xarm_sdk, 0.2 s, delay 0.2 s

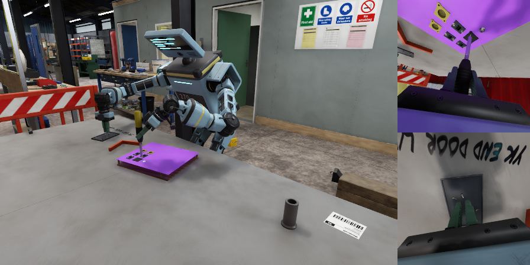R 579 -285 39, 0 0 -100, -44 90 0, 9. L 644 235 155, 52 -49 -70, 68 73 0, 30. Base. Camera 1184 1174 523, -66 -68 -32, -71 70 0
right.set_servo_cartesian([578.7, -285.5, 38.7, 179.9, -0.2, -154.1])
right.set_gripper_position(73)
left.set_servo_cartesian([644.1, 235.4, 154.5, -179.8, 45.6, 137.0])
left.set_gripper_position(231)
base.move(0.0, 0.0, 0.0)

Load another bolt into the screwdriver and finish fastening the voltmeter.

right.set_servo_cartesian([578.6, -285.5, 38.8, 179.9, -0.2, -154.1])
right.set_gripper_position(75)
left.set_servo_cartesian([643.8, 235.1, 152.9, -179.8, 45.7, 137.0])
left.set_gripper_position(2)
base.move(-0.1, 0.2, 0.0)
